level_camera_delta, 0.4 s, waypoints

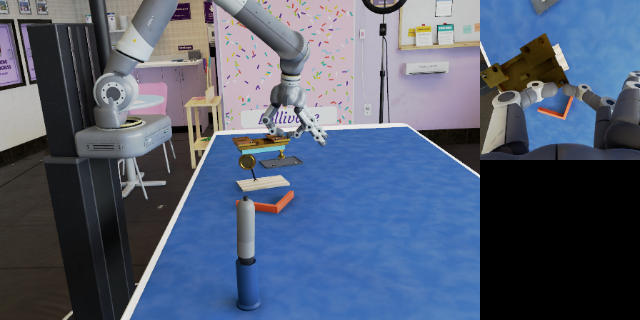R 124 338 1383, -11 98 16, 96 14 -26, 8, tips 0 -16 158, 30 123 159, 0 14 160, -30 123 158. Base. Camera 504, -2 28 96, 100 6 0

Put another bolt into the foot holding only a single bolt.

R500484504501500499501t500499500i500503497m500499500r500501499 B500500500
